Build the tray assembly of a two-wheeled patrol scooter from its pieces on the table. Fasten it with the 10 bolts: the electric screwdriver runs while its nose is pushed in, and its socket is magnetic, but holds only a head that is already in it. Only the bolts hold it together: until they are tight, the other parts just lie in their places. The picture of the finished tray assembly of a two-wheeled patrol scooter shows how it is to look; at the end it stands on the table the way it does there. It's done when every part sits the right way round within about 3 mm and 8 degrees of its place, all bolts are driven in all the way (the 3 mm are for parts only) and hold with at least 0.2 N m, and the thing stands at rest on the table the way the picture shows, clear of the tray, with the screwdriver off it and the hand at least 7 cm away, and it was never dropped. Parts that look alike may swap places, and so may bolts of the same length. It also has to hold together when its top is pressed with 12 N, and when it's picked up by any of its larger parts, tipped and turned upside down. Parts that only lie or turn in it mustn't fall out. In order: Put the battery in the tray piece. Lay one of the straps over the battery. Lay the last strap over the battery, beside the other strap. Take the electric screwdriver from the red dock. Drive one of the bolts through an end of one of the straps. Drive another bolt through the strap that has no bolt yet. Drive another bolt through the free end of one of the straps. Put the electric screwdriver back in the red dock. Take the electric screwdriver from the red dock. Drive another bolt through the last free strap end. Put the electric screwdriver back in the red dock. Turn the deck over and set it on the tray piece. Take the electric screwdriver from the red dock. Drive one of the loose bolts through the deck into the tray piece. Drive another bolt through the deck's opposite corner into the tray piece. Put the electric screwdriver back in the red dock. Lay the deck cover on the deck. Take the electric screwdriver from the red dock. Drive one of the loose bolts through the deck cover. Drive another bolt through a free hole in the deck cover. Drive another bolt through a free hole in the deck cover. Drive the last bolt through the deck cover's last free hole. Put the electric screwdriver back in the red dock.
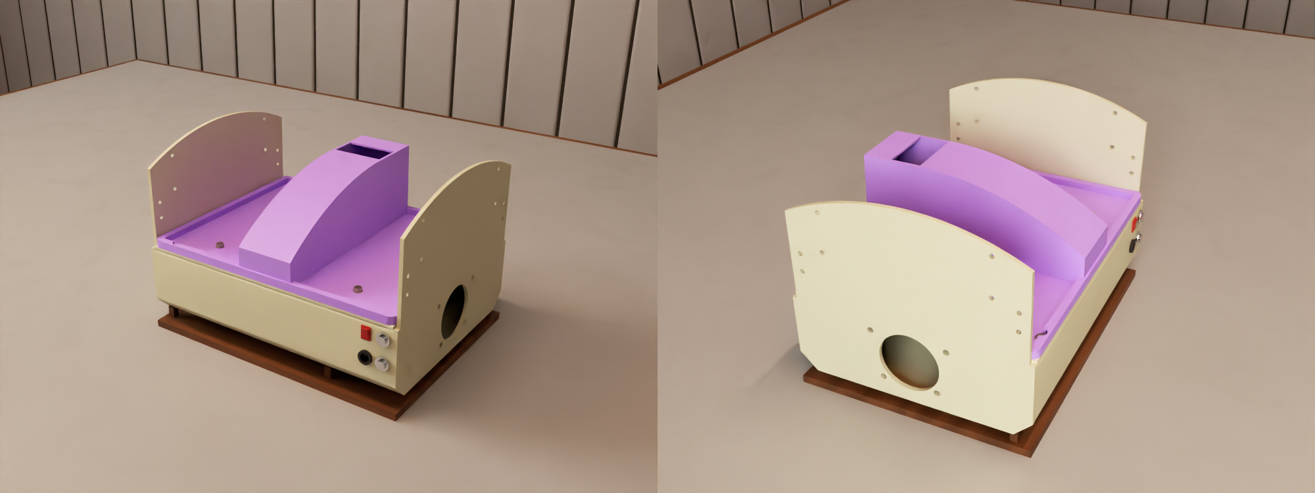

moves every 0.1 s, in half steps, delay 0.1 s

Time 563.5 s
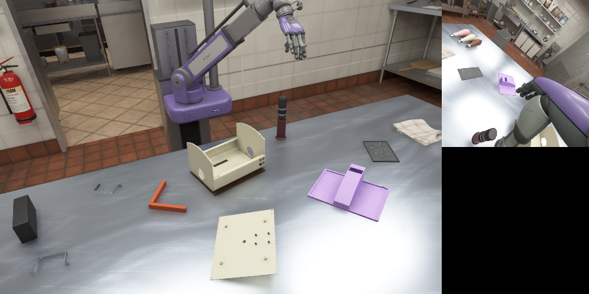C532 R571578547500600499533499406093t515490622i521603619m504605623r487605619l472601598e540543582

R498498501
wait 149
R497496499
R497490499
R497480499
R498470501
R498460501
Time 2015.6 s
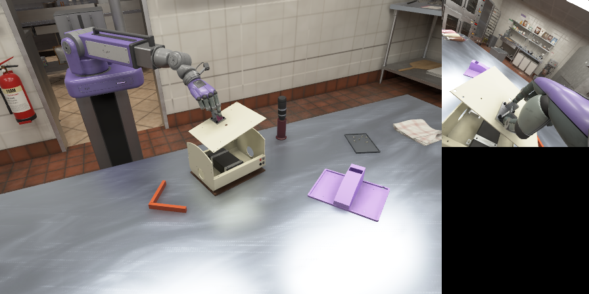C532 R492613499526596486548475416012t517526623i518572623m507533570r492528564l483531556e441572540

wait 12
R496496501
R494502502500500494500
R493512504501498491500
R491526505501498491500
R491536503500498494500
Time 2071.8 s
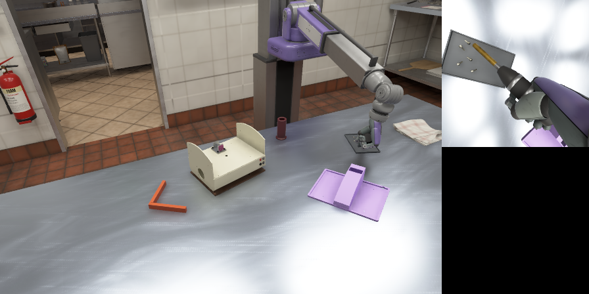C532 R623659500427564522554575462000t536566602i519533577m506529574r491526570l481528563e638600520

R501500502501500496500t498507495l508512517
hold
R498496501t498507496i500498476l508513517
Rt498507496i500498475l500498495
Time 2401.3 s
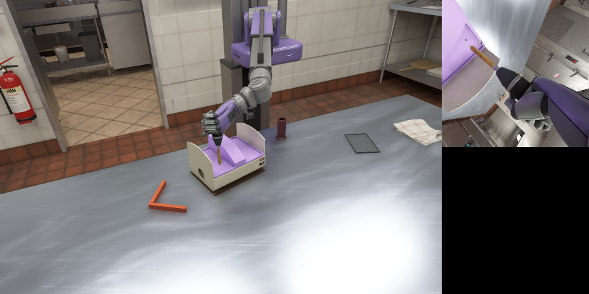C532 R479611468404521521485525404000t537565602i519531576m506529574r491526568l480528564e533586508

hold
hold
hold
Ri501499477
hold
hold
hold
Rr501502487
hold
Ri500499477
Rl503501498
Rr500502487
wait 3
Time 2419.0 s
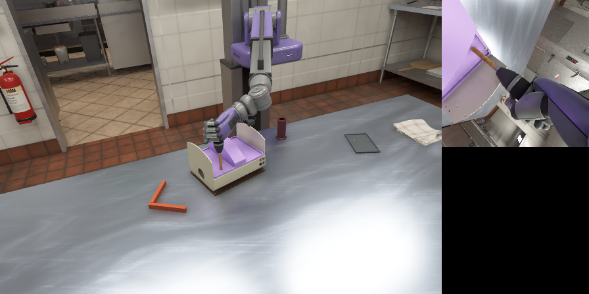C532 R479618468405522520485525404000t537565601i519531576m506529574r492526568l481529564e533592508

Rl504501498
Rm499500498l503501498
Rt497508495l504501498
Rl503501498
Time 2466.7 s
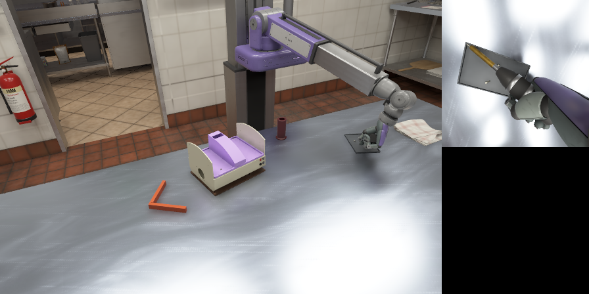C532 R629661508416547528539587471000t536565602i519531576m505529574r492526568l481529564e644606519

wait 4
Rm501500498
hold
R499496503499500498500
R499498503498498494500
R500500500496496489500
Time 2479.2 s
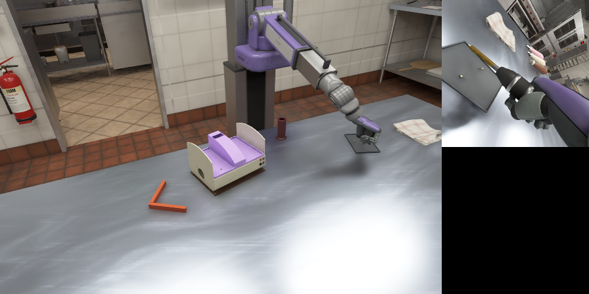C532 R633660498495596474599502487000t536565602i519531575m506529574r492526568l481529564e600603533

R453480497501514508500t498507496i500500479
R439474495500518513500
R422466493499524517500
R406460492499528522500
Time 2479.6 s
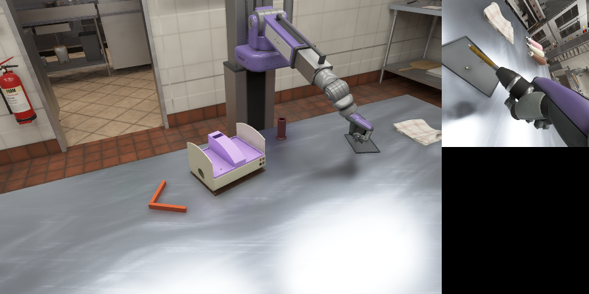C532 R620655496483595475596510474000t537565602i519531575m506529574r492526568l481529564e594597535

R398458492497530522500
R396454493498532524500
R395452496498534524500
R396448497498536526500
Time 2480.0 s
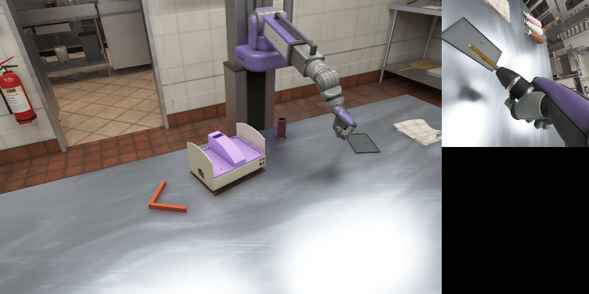C532 R600647495464591479586523454000t537565602i519531575m506529574r492526568l481529564e586588538

R396448499498536526500l504501498
R398446499498536526500
R401444500497538528500
R401442502497538528500r499501487
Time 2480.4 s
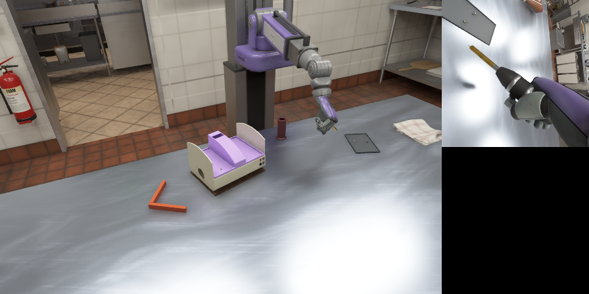C532 R579636495445583489567535435000t537565602i519531575m506529574r492526568l481529564e580580540

R402440504497540528500m499500498
R404438503497540528500
R405436501498542530500
R408434502498542532500
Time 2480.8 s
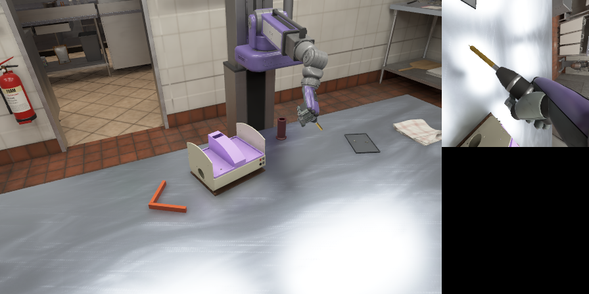C532 R559624496430571504539544419000t537565602i519531575m505529574r492526568l481529564e576573538

R408432504498544532500i501500479
R408430504496546533500m501501498
R408430504497548535500
R416434501497548535500
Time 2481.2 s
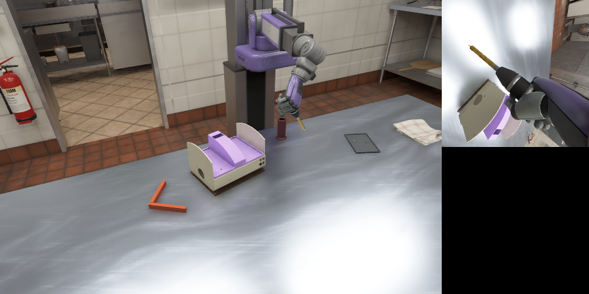C532 R540611498421555527502547412000t537565602i519531575m505529574r492526568l481529564e573567532

R428442499498542532500
R440448497497538528500m500500498
R453456497498532524500
R461464498498526520500
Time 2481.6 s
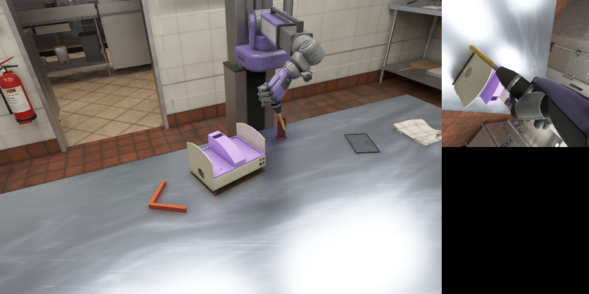C532 R527600498422540548470542415000t537565602i519531575m506529574r492526568l481529564e570565522

R467470496499524517500
R469470496499522515500
R470472493499522515500
R471474495499522515500
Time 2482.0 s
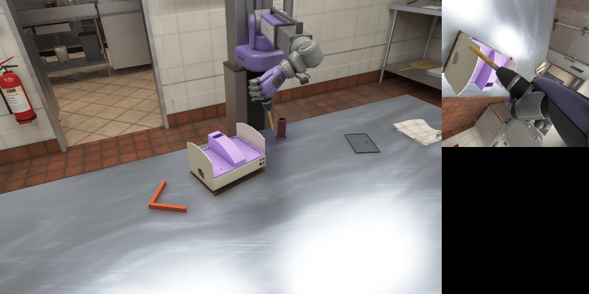C532 R522595498426533558454538420000t537565602i519531575m506529574r492526568l481529564e568565516

R473482494499522515500t497507495m500499498
R475490494497522516500
R477504493497520516500
R477518493498520513500
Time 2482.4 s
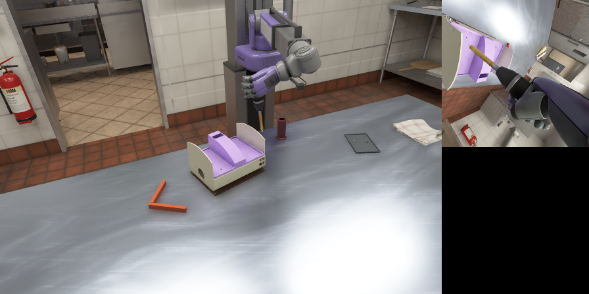C532 R516593496433525570437530429000t536566601i519531575m506529574r492526568l481529564e564568506

R479532494499516511500
R484538495499514509500t497506497
R489542498498510507500
R490540497497508505500
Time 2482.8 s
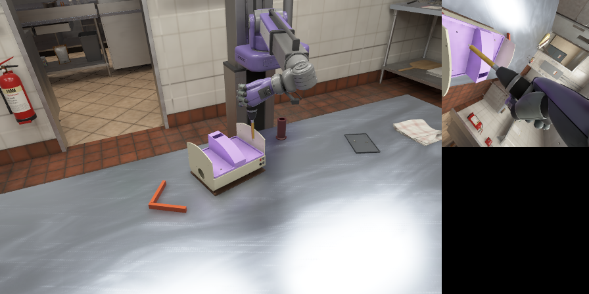C532 R513600495439520577428525436000t536566601i519531575m506529574r492526568l481529564e562577500

R494540500
R496536501497504499500
R499530503t498506497
R499526503m500500498
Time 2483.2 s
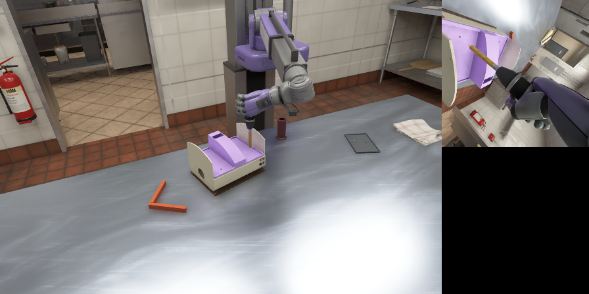C532 R512608495441520578425524438000t536565602i519531575m506529574r492526568l481529564e560584498

R499518503
R501510502
R501504502
Rr499502487
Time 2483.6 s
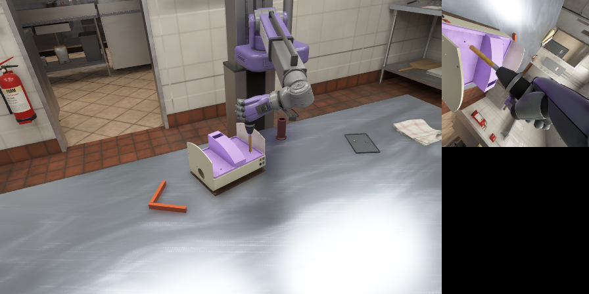C532 R512611495441520578425524438000t536565602i519531575m505529574r492526568l481529564e561587498

Rl504502498
hold
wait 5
Rt498506496
hold
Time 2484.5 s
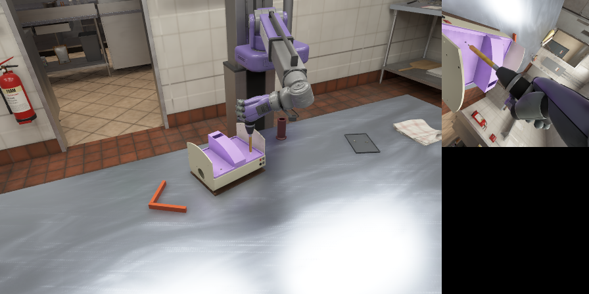C532 R512612495441520578426524438000t537565602i519531575m505529574r492526568l481529565e561587498

Rl504501497
hold
hold
Ri500500479
hold
Rm500501497l504501498
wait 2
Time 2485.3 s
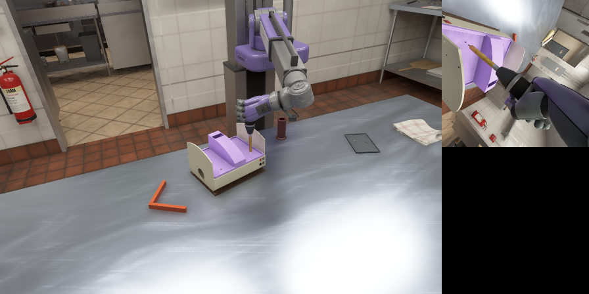C532 R512612495441520578426524438000t537565602i519531575m505529574r492526568l481529565e561587498

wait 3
Ri501500479m500500498
hold
hold
Rm501499498
Rt497505497
hold
hold
Rm500500498
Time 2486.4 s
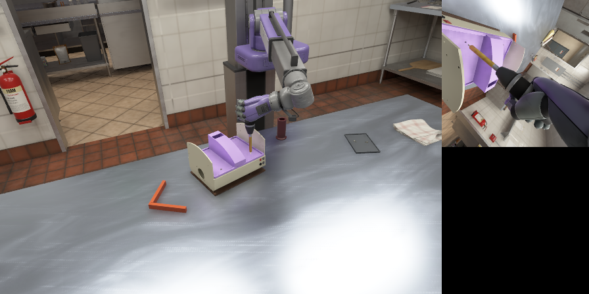C532 R512612495441520578426524438000t536565602i519531575m506529574r492526568l481529565e561587498

hold
hold
Rl504500498
hold
Rm499500498
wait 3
Rl504501497
hold
hold
Rl504502498
Rm501500497
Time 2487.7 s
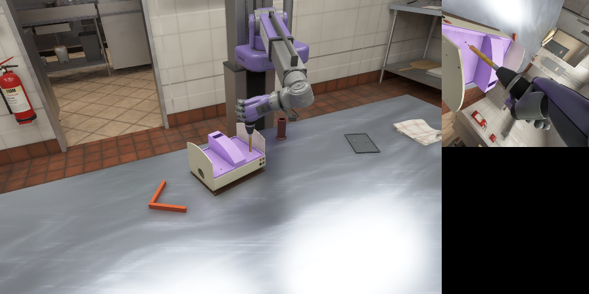C532 R512612495441520578426524438000t536565602i519531575m505529574r492526568l481529564e561587498

Rr500501486
hold
hold
Rm500500498
Ri500500479
Rt498505497
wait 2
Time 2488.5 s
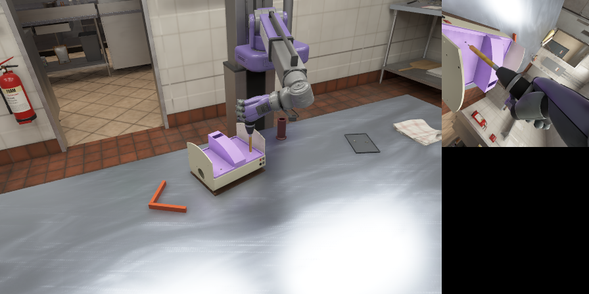C532 R512612495441520578426524438000t536565602i519531575m506529574r492526568l481529564e561587498

hold
hold
hold
Rr499502487
hold
Rt498506497
hold
hold
Ri501500479
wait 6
R498498501
R498500501
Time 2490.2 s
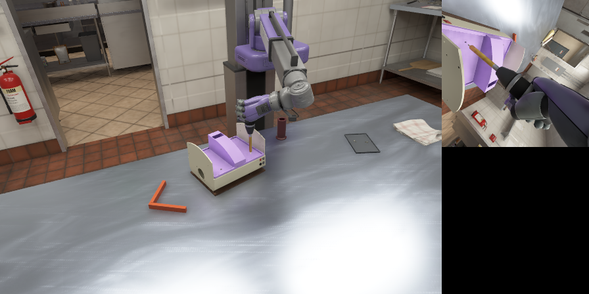C532 R512612495441520578426524438000t537565602i519531575m506529574r492526568l481529564e560587498

R499504503m499500498
R499506503
R501506502
R501504502
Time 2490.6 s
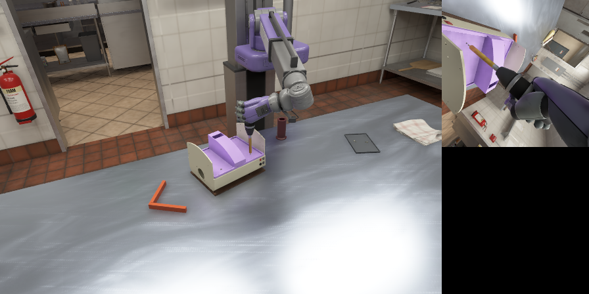C532 R512613495441520578426524438000t537565602i519531575m505529574r492526568l481529564e560589498

R501504502
R499504503i501500480m501500498l504501498
R499504503497500499500
R499504503
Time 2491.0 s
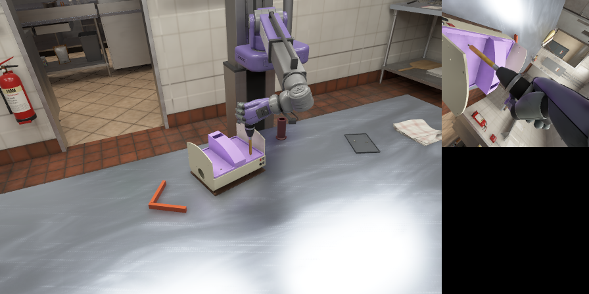C532 R512615495441520578426524438000t537565602i519531575m505529574r492526568l481529565e560590498

R501504502t498507496
R500504500
hold
R499496503
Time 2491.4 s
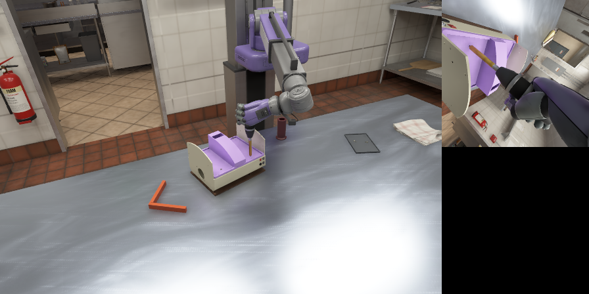C532 R512615495441521578426524437000t537565602i519531575m506529574r492526568l481529564e560590498

R501496502
Ri500500480
hold
hold
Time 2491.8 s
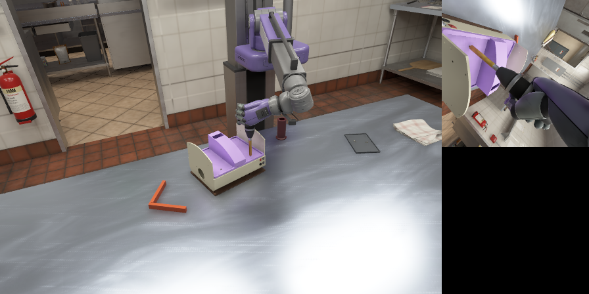C532 R512615495441520578426524438000t537565602i519531575m506529574r492526568l481529564e560590498

Rt497507496
hold
hold
hold
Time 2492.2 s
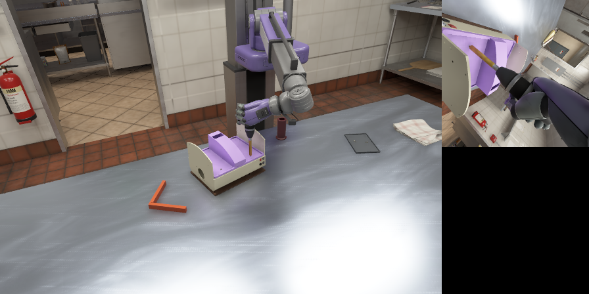C532 R512615495441520578426524438000t536565602i519531575m506529574r492526568l481529564e560590498

hold
hold
Rr499501487
R499494503
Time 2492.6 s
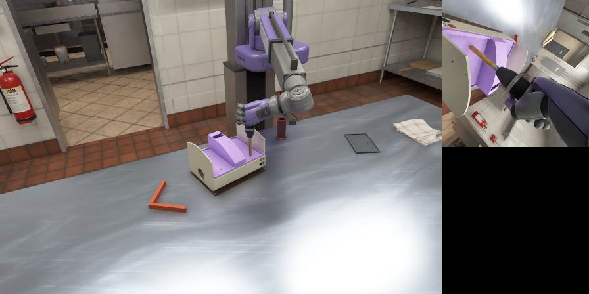C532 R512615495441520578426524438000t536565602i519531575m506529574r492526568l481529564e560590498

R497494503
R497496503
Rm500499498
hold
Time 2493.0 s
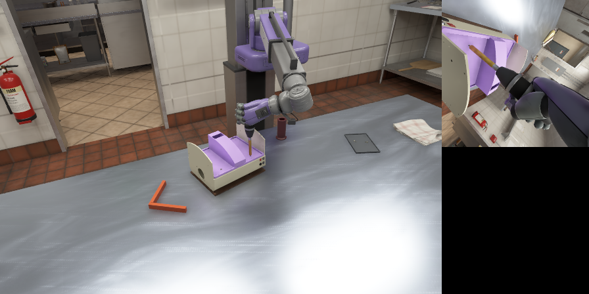C532 R512615495441521578426524437000t536565602i519531575m506529574r492526568l481529565e560590498

hold
Ri501500480
Rt497506495
R499496503498500501500
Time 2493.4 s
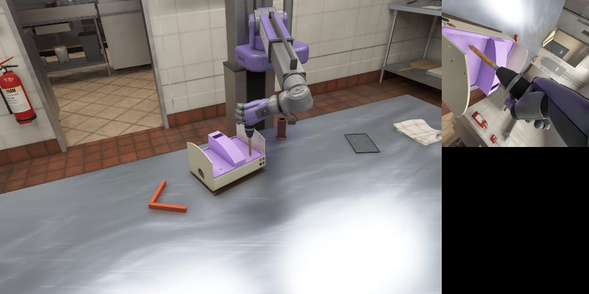C532 R512615495441521578426524437000t536565602i519531575m506528574r492526568l481529565e560590498

Rm500500498
hold
R501498502
R501500502t498505498
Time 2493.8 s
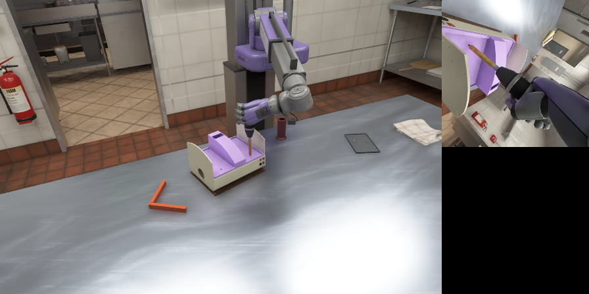C532 R512615495441521578426523437000t536566600i519531575m506529574r492526568l481529565e560590498

R499502503
R499502503
hold
hold
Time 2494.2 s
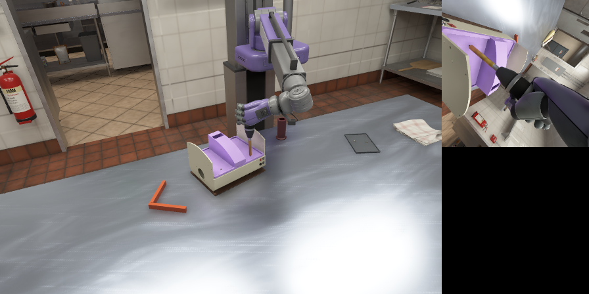C532 R512616495441521578426523437000t536565602i519531575m506529574r492526568l481529565e560590498

hold
hold
Rm500501498
hold
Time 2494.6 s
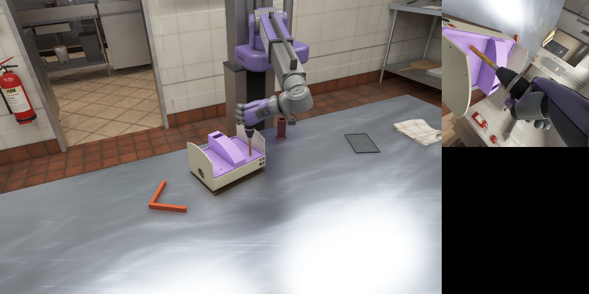C532 R512616495441521578426523437000t536565602i519531575m506529574r492526568l481529565e560590498

Rr499502487
hold
hold
Rm500500498
